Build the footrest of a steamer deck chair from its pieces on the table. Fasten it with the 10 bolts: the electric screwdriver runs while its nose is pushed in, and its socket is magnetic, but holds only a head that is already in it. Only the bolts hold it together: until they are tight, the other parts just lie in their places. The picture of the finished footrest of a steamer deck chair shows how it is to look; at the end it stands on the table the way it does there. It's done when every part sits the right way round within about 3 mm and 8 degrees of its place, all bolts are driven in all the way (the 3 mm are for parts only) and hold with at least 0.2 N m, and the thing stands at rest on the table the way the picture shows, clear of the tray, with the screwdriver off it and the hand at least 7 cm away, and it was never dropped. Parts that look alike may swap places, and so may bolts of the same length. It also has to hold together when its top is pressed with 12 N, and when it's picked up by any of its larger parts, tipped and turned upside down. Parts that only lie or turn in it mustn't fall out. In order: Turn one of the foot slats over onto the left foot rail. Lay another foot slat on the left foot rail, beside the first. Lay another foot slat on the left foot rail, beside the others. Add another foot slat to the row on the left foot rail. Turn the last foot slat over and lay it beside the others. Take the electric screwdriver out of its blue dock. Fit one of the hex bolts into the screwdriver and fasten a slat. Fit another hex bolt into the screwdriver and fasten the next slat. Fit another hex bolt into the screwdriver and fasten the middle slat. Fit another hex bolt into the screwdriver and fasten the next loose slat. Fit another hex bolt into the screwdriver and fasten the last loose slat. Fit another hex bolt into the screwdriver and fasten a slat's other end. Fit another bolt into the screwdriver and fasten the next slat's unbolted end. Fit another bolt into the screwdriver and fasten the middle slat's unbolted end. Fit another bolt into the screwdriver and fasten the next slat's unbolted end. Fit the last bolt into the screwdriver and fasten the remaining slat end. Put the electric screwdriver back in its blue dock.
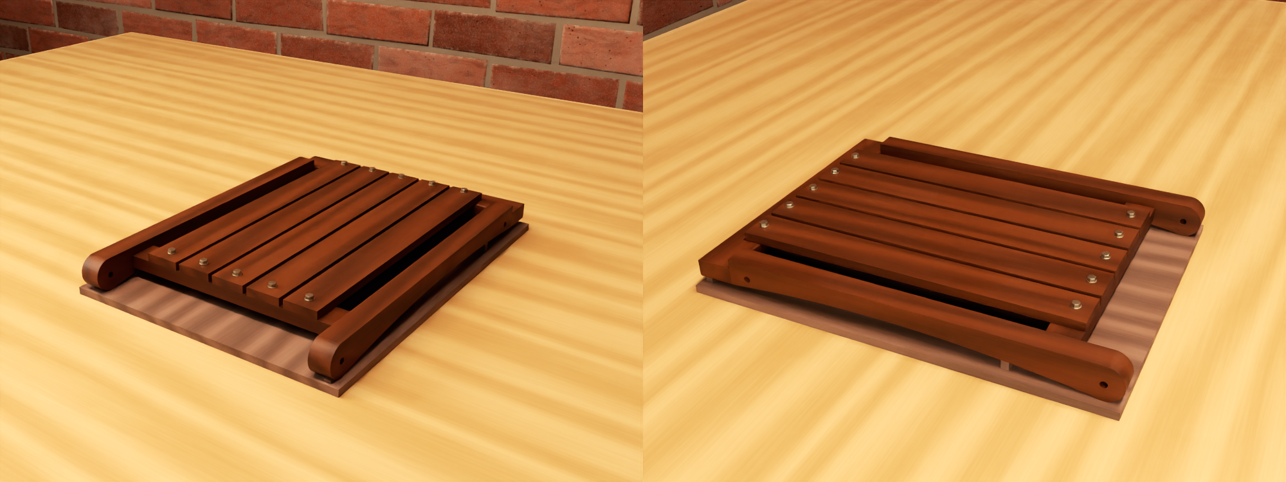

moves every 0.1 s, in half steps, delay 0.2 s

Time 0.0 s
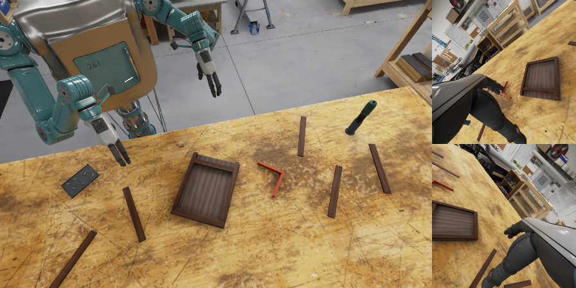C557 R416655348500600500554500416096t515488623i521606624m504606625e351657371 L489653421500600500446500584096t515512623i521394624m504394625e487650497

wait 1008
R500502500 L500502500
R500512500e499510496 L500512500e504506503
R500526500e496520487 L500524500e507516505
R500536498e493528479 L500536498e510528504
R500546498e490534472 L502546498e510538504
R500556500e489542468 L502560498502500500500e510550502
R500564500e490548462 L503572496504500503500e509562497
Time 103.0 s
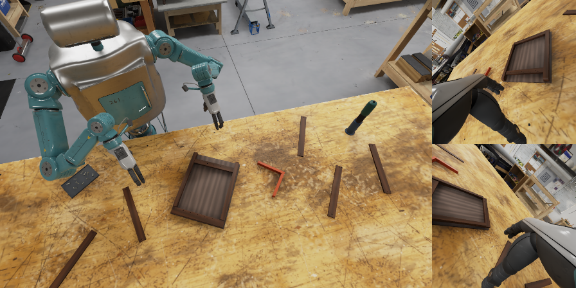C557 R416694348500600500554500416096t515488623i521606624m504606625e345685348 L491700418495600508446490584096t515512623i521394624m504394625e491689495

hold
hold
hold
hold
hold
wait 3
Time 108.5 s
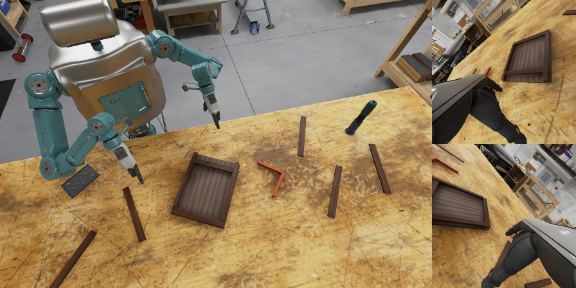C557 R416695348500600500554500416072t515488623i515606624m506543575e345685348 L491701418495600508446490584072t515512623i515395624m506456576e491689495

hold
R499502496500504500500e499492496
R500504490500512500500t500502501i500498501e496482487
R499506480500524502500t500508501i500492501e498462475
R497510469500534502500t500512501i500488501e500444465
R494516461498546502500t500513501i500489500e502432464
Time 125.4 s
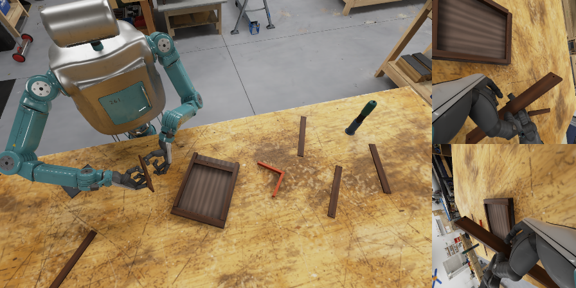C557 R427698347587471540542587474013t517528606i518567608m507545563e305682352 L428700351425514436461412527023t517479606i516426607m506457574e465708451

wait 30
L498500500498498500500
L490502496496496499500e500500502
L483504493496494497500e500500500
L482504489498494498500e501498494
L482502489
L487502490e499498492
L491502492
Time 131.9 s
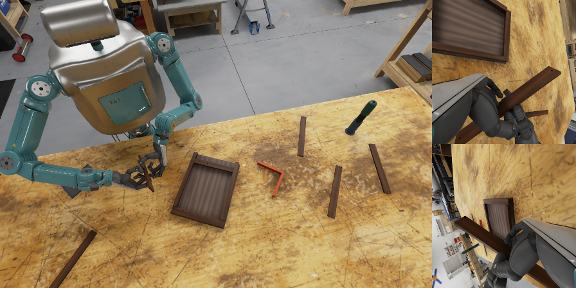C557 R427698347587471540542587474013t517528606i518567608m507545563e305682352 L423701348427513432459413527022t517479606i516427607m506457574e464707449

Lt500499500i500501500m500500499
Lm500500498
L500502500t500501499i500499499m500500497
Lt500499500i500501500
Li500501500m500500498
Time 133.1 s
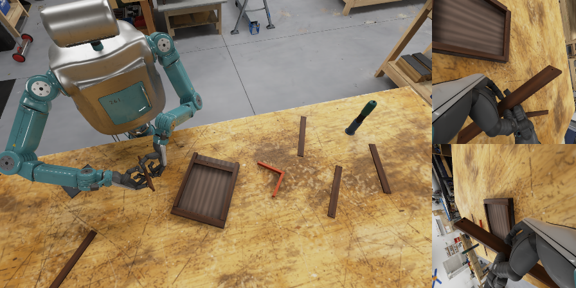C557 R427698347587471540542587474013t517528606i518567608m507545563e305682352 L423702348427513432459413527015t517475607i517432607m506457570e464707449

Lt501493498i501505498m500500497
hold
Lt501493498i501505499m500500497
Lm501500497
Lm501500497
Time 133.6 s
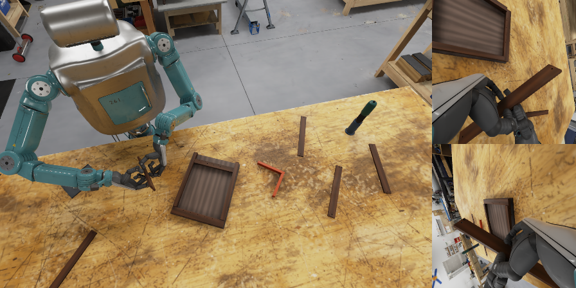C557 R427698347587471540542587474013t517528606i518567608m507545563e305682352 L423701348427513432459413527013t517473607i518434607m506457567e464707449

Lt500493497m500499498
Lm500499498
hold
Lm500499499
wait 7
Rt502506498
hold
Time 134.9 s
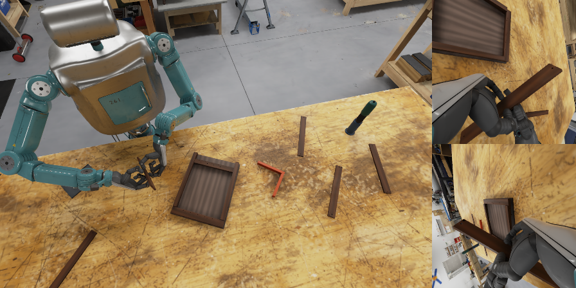C557 R427698347587471540542587474013t517528606i518567608m507545563e305682352 L423701348427513432459413527014t517473607i518434607m507455563e464707449

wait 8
Rt501506498
hold
Rt500504498i500496498
Rt500501500i500499500
Rt500499500i500501500
Rt500498500i500501500 Li501505497
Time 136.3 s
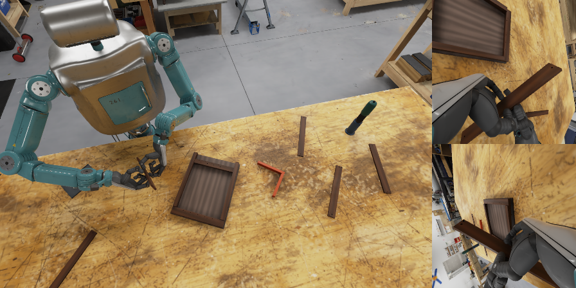C557 R427698347587471540542587474013t517528606i517567608m507545563e305682352 L423702348427513432459413527014t517473607i518434608m507455563e464707449

Rt500497501i500502500
Rt500497500i500502500
Rt499493500i499506500m500499502
Rt499493500i499508499m500499506 Lt501494498
Ri499505499m500498507 L500498500
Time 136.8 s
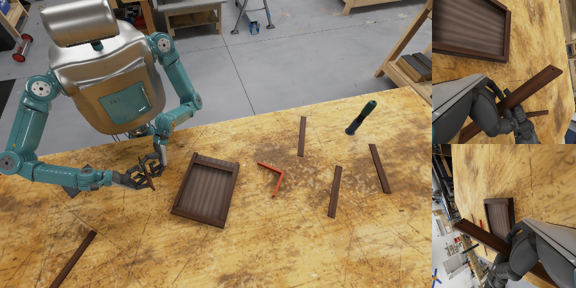C557 R427698347587471540542587475019t517524606i517571608m507544563e305682352 L423702348427513432459413527013t517473606i518433607m507455563e464707450

Ri500501500m500500506
Rm500500505
hold
Rm500500502
hold
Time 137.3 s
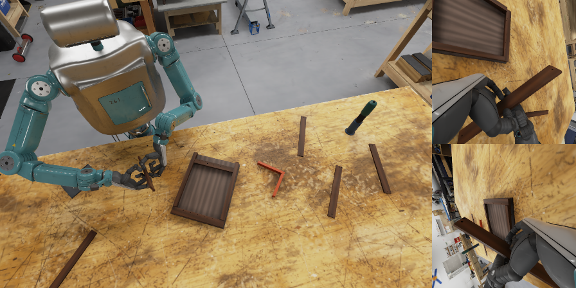C557 R427698347587471540542587474026t516519606i517576608m507543573e305682352 L423701348427513432459413527013t517473607i518433607m507455563e464707449

Rm500500501
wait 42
R496500497 L504500503
R491502494 L511500506501500496500
R484504489 L525504508504502488500
R476506484 L541510509510506477500
R471504477496498501500 L552518506514508466500
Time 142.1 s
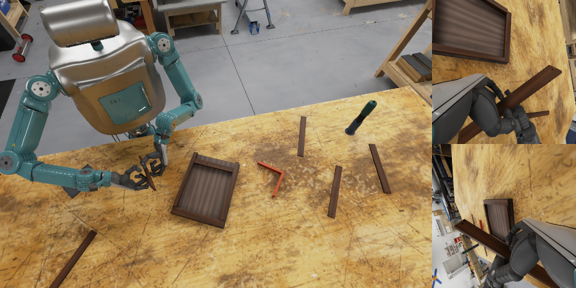C557 R425699346587471540541587474026t516519606i517576608m506543574e304682353 L425702349428517433456414526013t517473607i518433607m507455563e466707450

R468500472494496501500 L559526502517510456500
R472496475494496501500 L563530498521514449500
R481494481496496501500 L567530497523514445500
R488494488496498501500 L568530495524514443500e537452461
R493496493496498501500 L566530493524514443500
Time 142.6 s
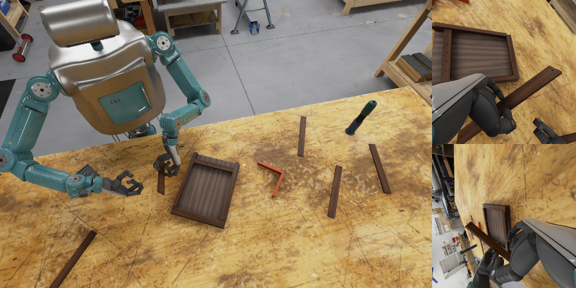C557 R418698340586473544541587472026t516519606i517576608m506543574e300681355 L442710350436555446427434520013t517473607i518434607m507455563e476698444

L566528493526514443500
L566528493526514443500
R500500500 L564528492523514447500
L558528493522514453500
L545528495516510462500e505478481
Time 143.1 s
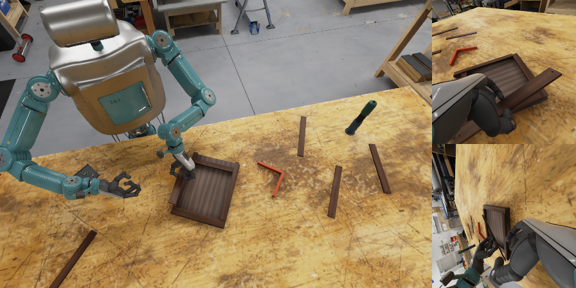C557 R417698339586475545541586471026t516519606i517576608m506543574e300680355 L461719349468590469406474521013t517473607i518434607m507455563e482687434

L531528497510506473500
L516524499507504485500
L506518499
L502510500i500505498
L500504500
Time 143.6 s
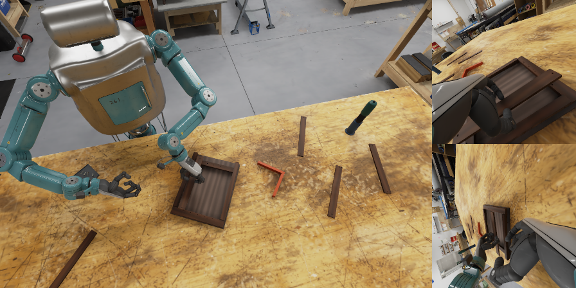C557 R417698339586475545541586471026t516519606i517576608m506543574e300680355 L469726349487597479404492525013t517473607i518434607m507455563e482684431

hold
hold
hold
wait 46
L500510500502502498500
L500524500504504499500
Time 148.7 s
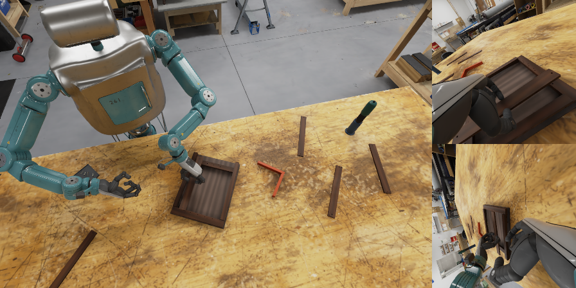C557 R417698339586475545541586471026t516519606i517576608m506543574e300680355 L469726349487597479404492525013t518473607i517434607m507455563e482685431

L498528500504504499500
L500522500
L500512498
hold
hold
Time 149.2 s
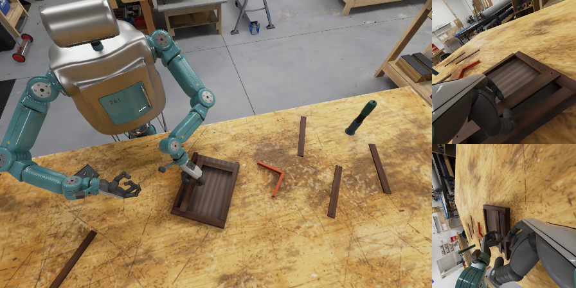C557 R417698339586475545541586471026t516519606i517576608m506543574e300680355 L469732348487597482404493527013t518473607i517434607m507455563e480686431

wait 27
Lt500494497
hold
hold
Li501506498
hold
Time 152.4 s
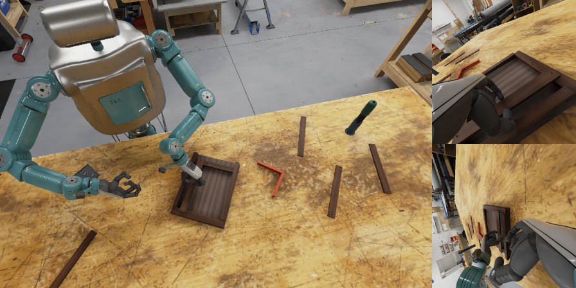C557 R417698339586475545541586471026t516519606i517576608m506543574e300680355 L469732348487597482404493527013t517473606i517433607m507455563e480686431

hold
hold
Lt500494498
hold
hold
hold
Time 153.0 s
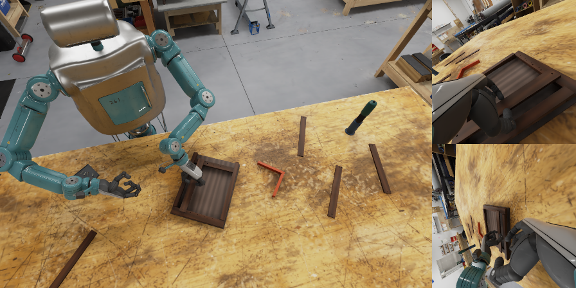C557 R417698339586475545541586471026t516519606i517576608m506543574e300680355 L469732348487597482404493527013t517473606i517433607m507455563e480686431

hold
hold
L500500502
L500502502
L500504502502500500500
L500506500
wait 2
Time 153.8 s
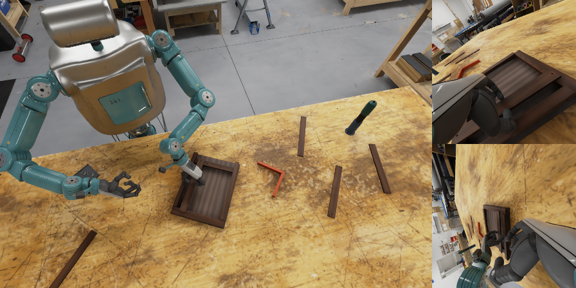C557 R417698339586475545541586471026t516519606i517576608m506543574e300680355 L469732349487598482404492527013t517473606i517433607m507455563e480686431

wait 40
L502500500
hold
L502500498
L502500498502500500500
L500498500502500498500
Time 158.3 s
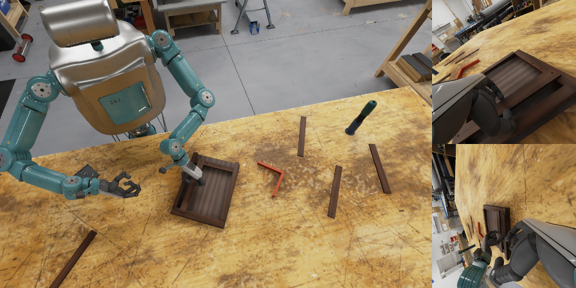C557 R417698339586475545541586471026t516519606i517576608m506543574e300680355 L469733349487598482404492527013t517473606i517433607m507455563e480686432

L500500500502500498500t500494498
hold
L500500500
hold
hold
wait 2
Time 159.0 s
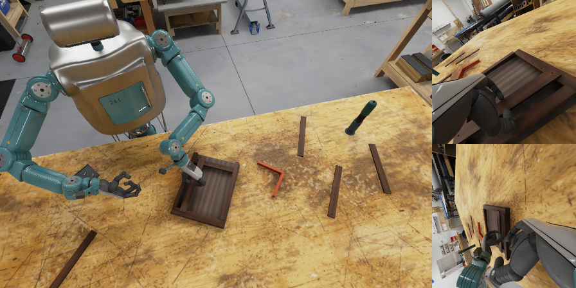C557 R417698339586475545541586471026t516519606i517576608m506543574e300680355 L469733349488598484404492527013t517473607i517433607m507455563e480686431

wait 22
Li501506497
hold
hold
hold
hold
hold
hold
hold
hold
hold
hold
hold
hold
hold
hold
L498500500
L498500500500498500500
L498500500
hold
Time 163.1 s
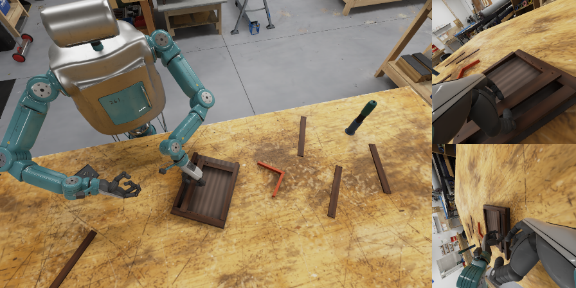C557 R417698339586475545541586471026t516519606i517576608m506543574e300680355 L469733349488598484404492527013t517473607i517434607m507455563e480686431

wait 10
Li501506498
hold
hold
hold
hold
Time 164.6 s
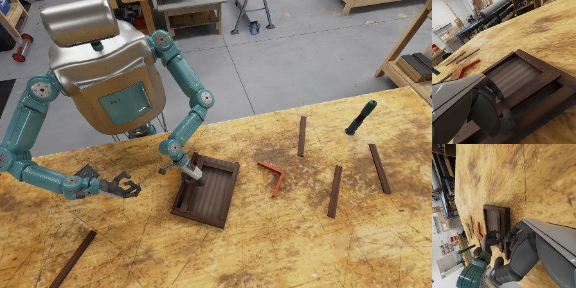C557 R417698339586475545541586471026t516519606i517576608m506543574e300680355 L469733349488598484404492526013t517473607i517434607m507455563e479686431

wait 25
Lt500497499i501503499
Lt500501500i500499500
hold
Lt500502500i500498500
Lt499505500i499496500m500501503
Lm500502507
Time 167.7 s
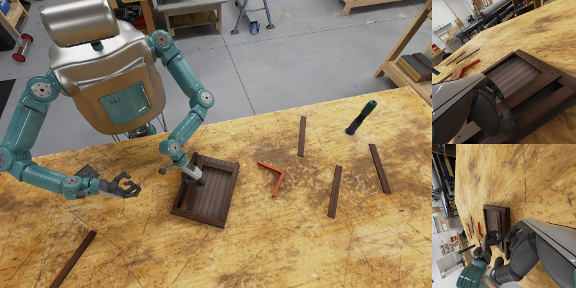C557 R417698339586475545541586471026t516519606i517576608m506543574e300680355 L469733348488598484404492526015t517474607i517433607m507455563e479686431

Lt500502500m500502507
Li500499500m500500506
Lm500500505
hold
hold
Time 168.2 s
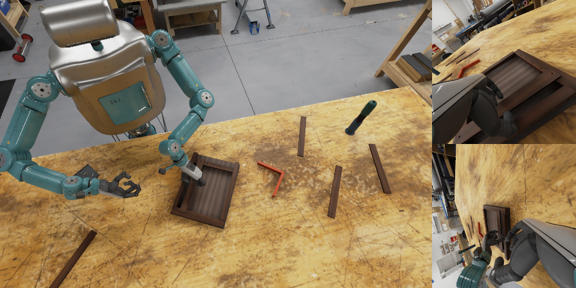C557 R417698339586475545541586471026t516519606i517576608m506543574e300680355 L469733348488598484404492526020t517477607i517429607m507457572e479686431

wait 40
L500492500
L500482500
L500470500
L500460502e509480493
L500456500
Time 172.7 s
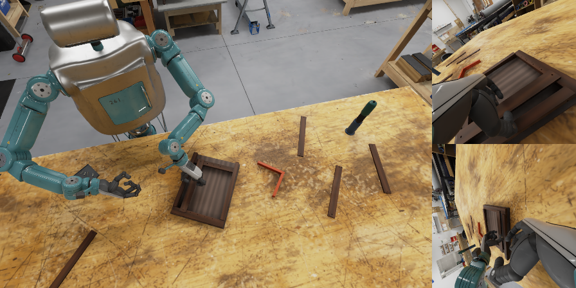C557 R417698339586475545541586471026t516519606i517576608m506543574e300680355 L469730348488598484404493526019t517478607i517429607m506457574e480685430

L500458500
L500476500
hold
hold
hold
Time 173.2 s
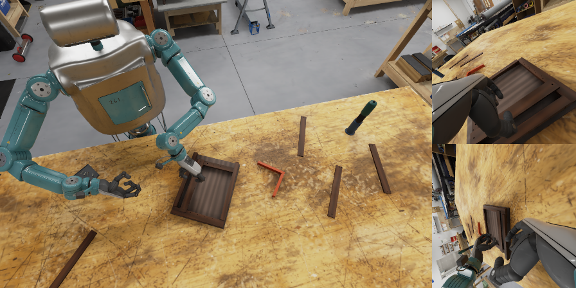C557 R417698339586475545541586471026t516519606i517576608m506543574e300680355 L469721349488598484404492526019t517478607i517429607m506457574e482682429

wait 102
R495502495496498501500
R489506490489496502500t500501500i500498500
R479512478479490505500
R469518467468484507500t500504499i500496499m500500498
R458522457458478509500t500507499i500494498m500500497
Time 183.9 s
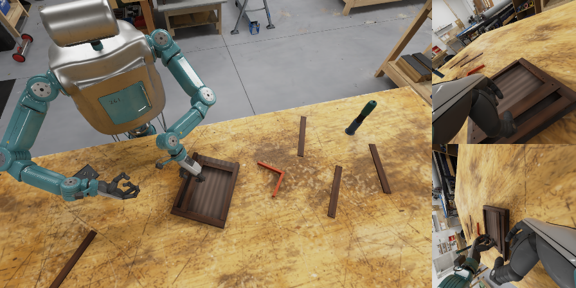C557 R415700337584480550540585465024t517519606i517574608m506543574e299679355 L469721349488598484404492526019t517478607i517429607m506457574e482682429

R452528449450474510500t500500501i500501500m500500501
R448530447447472512500t500498501i500502501
R448528447447472512500
R446528445447472512500
R447530443447470512500
